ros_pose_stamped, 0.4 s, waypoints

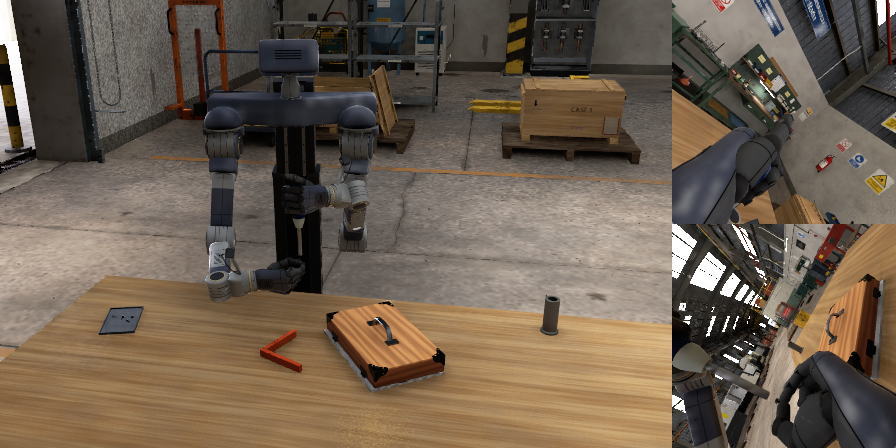R 431 48 167, -69 70 18, 70 71 -5, 0, tips 18 39 106, 19 51 108, 7 45 63, -10 43 56, -22 42 51. L 424 -16 377, -15 -99 7, -98 14 -13, 0, tips 64 -96 80, 22 -38 74, 5 -36 74, -11 -34 73, -29 -46 76. Base. Camera 2188 179 946, -93 -2 -35, -2 100 -1
right_pose: {position: {x: 0.4308, y: 0.0475, z: 0.1671}, orientation: {x: -0.261, y: -0.583, z: -0.276, w: 0.718}}
right_gripper: {position: 0.0000}
right_thumb: {thumb_x: 0.0180, thumb_y: 0.0386, thumb_z: 0.1057}
right_index: {index_x: 0.0192, index_y: 0.0510, index_z: 0.1078}
right_middle: {middle_x: 0.0066, middle_y: 0.0448, middle_z: 0.0630}
right_ring: {ring_x: -0.0098, ring_y: 0.0433, ring_z: 0.0558}
right_little: {little_x: -0.0218, little_y: 0.0419, little_z: 0.0511}
left_pose: {position: {x: 0.4241, y: -0.0160, z: 0.3772}, orientation: {x: 0.409, y: -0.544, z: 0.511, w: 0.525}}
left_gripper: {position: 0.0000}
left_thumb: {thumb_x: 0.0638, thumb_y: -0.0959, thumb_z: 0.0796}
left_index: {index_x: 0.0218, index_y: -0.0383, index_z: 0.0745}
left_middle: {middle_x: 0.0049, middle_y: -0.0361, middle_z: 0.0743}
left_ring: {ring_x: -0.0110, ring_y: -0.0343, ring_z: 0.0730}
left_little: {little_x: -0.0287, little_y: -0.0456, little_z: 0.0756}
base: {forward: 0.0000, left: 0.0000, turn_left: 0.000}

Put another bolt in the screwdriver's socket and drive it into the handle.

right_pose: {position: {x: 0.4307, y: 0.0474, z: 0.1672}, orientation: {x: -0.260, y: -0.584, z: -0.277, w: 0.717}}
right_thumb: {thumb_x: 0.0187, thumb_y: 0.0431, thumb_z: 0.1035}
right_index: {index_x: 0.0197, index_y: 0.0478, index_z: 0.1059}
right_middle: {middle_x: 0.0066, middle_y: 0.0446, middle_z: 0.0632}
right_ring: {ring_x: -0.0099, ring_y: 0.0435, ring_z: 0.0556}
right_little: {little_x: -0.0211, little_y: 0.0410, little_z: 0.0516}
left_pose: {position: {x: 0.4240, y: -0.0161, z: 0.3775}, orientation: {x: 0.410, y: -0.545, z: 0.510, w: 0.524}}
left_thumb: {thumb_x: 0.0639, thumb_y: -0.0959, thumb_z: 0.0795}
left_index: {index_x: 0.0222, index_y: -0.0392, index_z: 0.0694}
left_middle: {middle_x: 0.0050, middle_y: -0.0387, middle_z: 0.0669}
left_ring: {ring_x: -0.0113, ring_y: -0.0366, ring_z: 0.0663}
left_little: {little_x: -0.0287, little_y: -0.0449, little_z: 0.0738}
base: {forward: 0.0000, left: 0.0001, turn_left: 0.000}
